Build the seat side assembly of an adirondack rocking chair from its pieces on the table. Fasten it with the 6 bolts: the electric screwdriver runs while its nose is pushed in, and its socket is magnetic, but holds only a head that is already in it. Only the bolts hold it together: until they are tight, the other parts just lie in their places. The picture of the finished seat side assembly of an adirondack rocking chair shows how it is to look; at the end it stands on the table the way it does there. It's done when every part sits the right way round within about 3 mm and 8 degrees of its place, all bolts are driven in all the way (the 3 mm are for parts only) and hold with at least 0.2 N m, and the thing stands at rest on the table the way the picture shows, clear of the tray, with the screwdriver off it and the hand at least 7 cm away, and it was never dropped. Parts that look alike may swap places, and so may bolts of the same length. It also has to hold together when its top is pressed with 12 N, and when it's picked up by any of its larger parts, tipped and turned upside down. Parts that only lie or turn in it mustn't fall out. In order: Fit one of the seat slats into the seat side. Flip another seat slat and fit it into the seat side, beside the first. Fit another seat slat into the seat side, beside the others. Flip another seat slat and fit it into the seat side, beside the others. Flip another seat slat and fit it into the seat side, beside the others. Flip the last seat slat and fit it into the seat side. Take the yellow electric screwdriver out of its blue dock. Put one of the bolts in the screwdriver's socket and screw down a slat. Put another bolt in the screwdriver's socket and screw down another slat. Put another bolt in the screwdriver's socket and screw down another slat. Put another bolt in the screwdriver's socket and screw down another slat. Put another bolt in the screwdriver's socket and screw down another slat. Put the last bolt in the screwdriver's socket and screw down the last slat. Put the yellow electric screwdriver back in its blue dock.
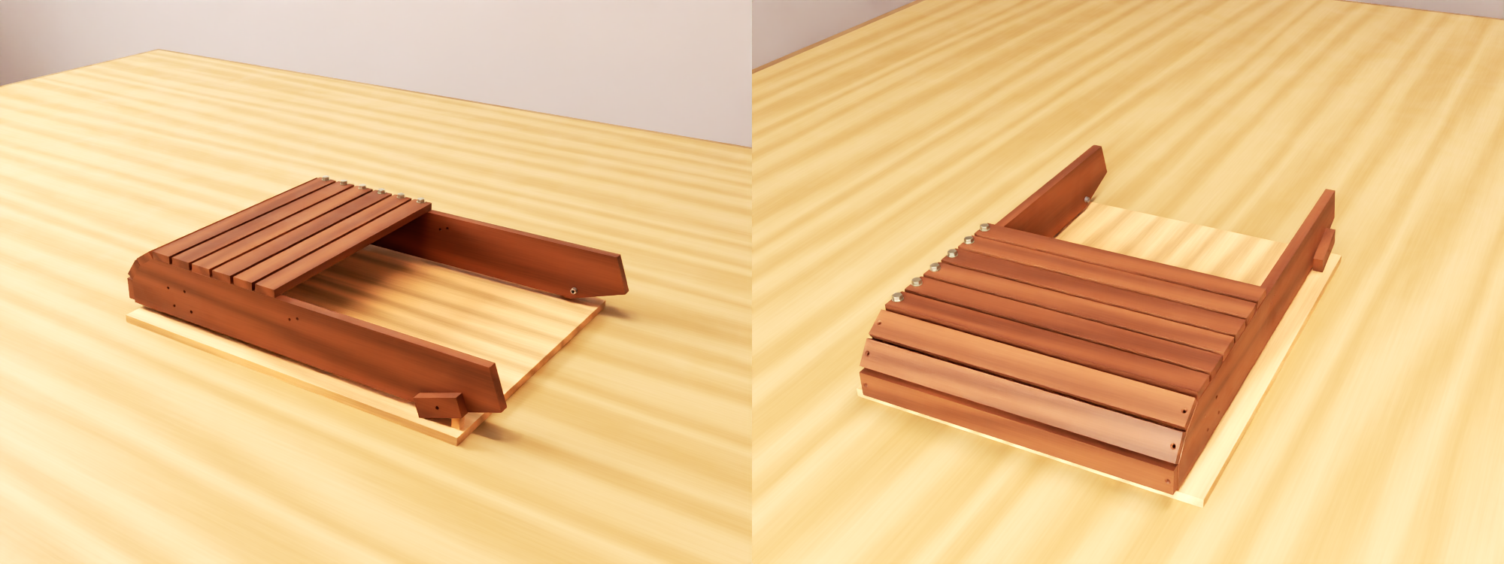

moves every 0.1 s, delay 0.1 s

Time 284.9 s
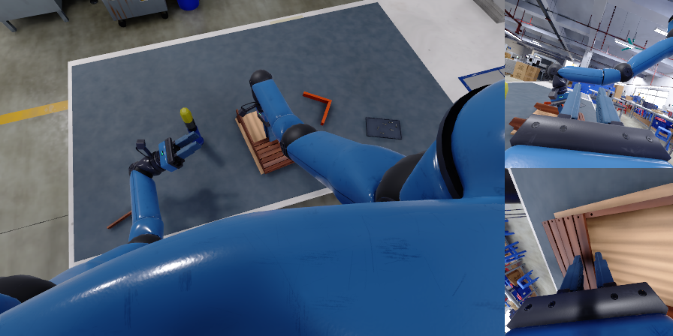C568 R520703364520587455465549580024e532626317 L459657337587462533529485405031e437644252

R500484509506502502500 L483515488519494522500
R502480512511503504500 L480518484523494527500
R504476514516505505500 L477520483525495530500
R507474515520506506500 L476521482526497531500
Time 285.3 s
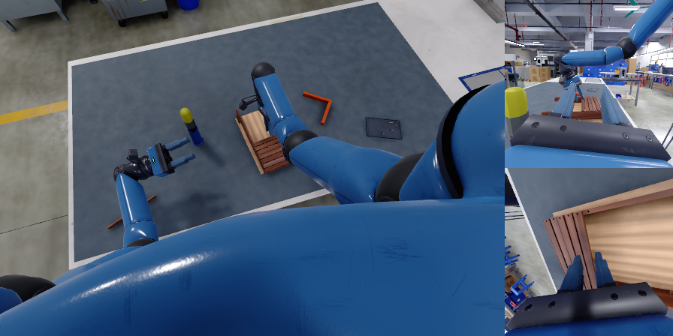C568 R520696368516592464466539585024e534630313 L452663331593482533536522409046e436645248

R508473516522506507500 L476521482526499531500
R508473518523506508500 L475522483525502531500
R508472518523507507500 L474522483525505531500
R507474516521506506500 L473521483525507531500
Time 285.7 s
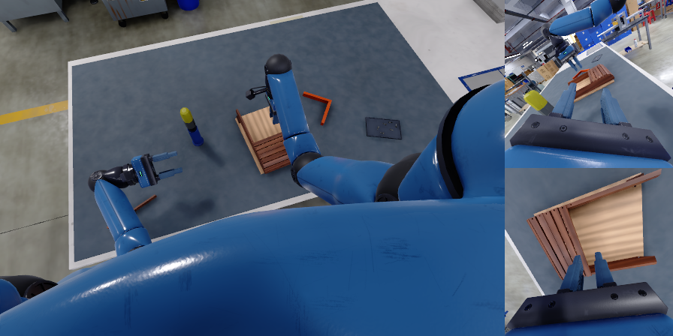C568 R523684375503600495472505596024e540638301 L440673324593514534516568428046e435646245

R506478514518505505500 L473521484523509531500
R504484510512503504500 L473521483522512531500
R502490506507502503500 L473522482521514531500
R501496503504501501500 L473522483519516531500
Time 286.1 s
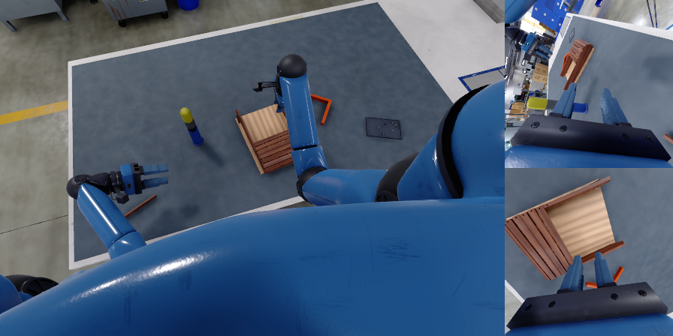C568 R526674381496598521480478596024e544641294 L428682316583545532470586459046e436646242

L472521483516517530500
L472520483514520529500
L471520483513522529500
L471520482511523529500
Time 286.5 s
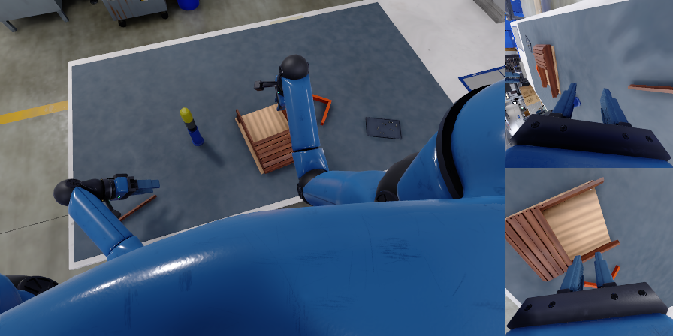C568 R526673382495597525481475595024e544642293 L416692308564571527427568494046e438646239

L471519481508524528500
L471519481505526526500
L470519482502527525500
L470518482500528524500
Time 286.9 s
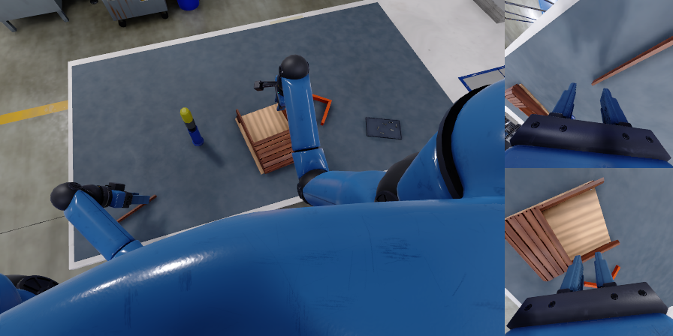C568 R526673382495597525481475595024e544642293 L404699300542589520411536528046e440647237

L471517482498528523500
L474515483496526520500
L478513486495522517500
L484509490496516512500
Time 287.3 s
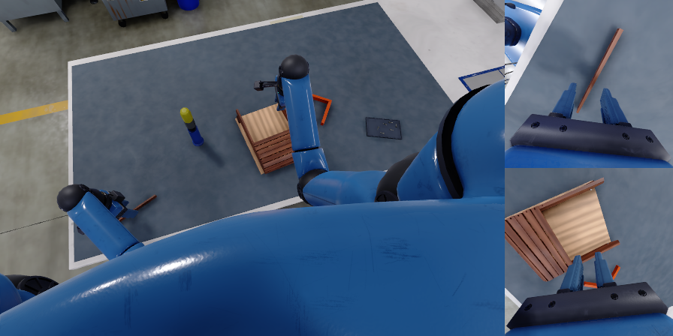C568 R526673382495597525481475595024e544642293 L389708291511599505426505567046e443647235

L490506494497509507500
L496503497498504503500
hold
hold
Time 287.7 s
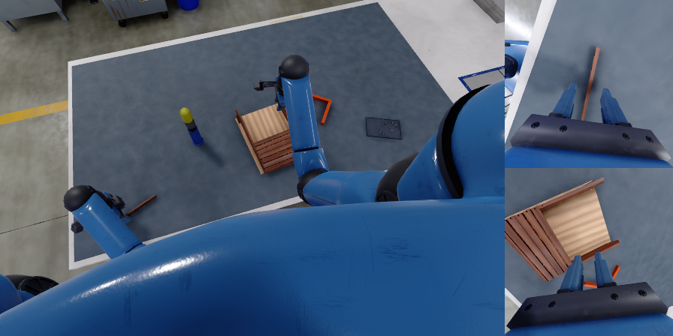C568 R526673382495597525481475595024e544642293 L384711288499600500438500579046e443647235

hold
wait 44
L501500498
L502500495501500500500
L503502493
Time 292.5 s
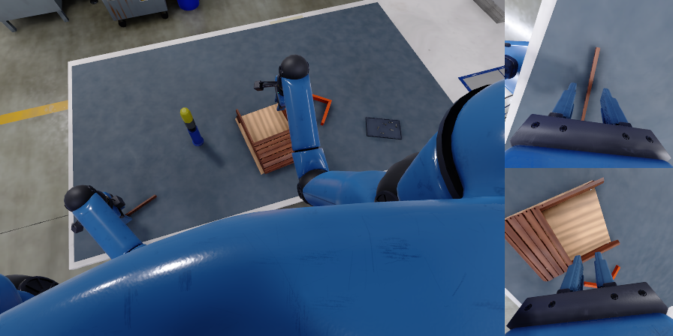C568 R526673382495597525481475595024e544642293 L384711288499600499438500578046e444647234

L503505493
L503506494
L503505494
L503503494
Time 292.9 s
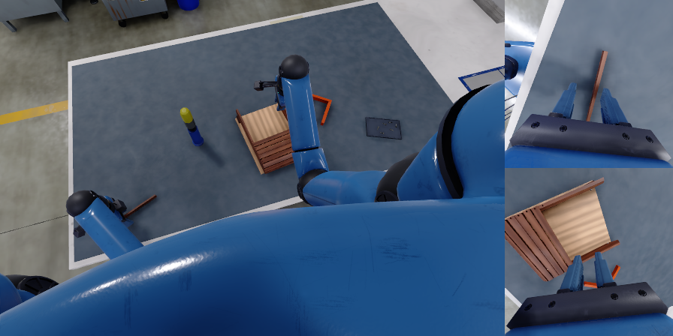C568 R526673382495597525481475595024e544642293 L386713285499600500438499578046e446647232

L504501495
L504500495
L503499496
L500496500
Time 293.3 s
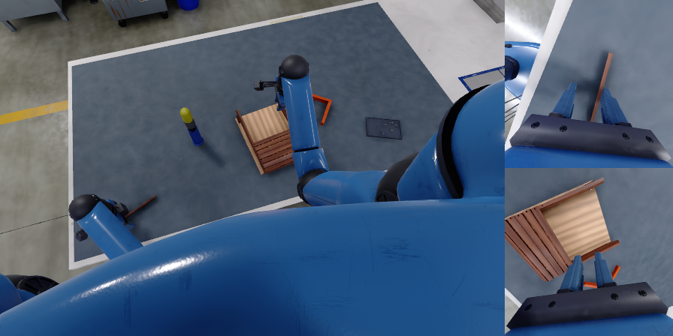C568 R526673382495597525481475595024e544642293 L387714282499600500438499578046e448647230

L496493505
L494493508
L495494507
L497496504
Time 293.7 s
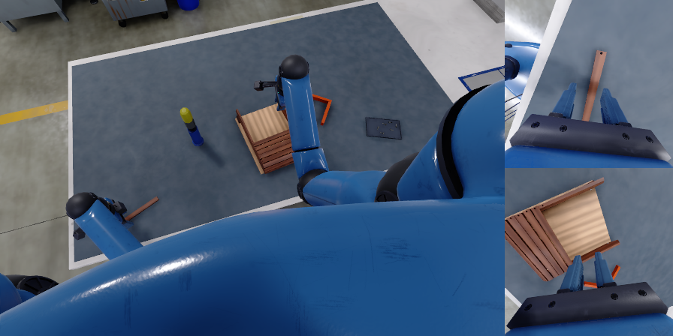C568 R526673382495597525481475595024e544642293 L386711284499600500438499578046e446647232

hold
hold
hold
hold
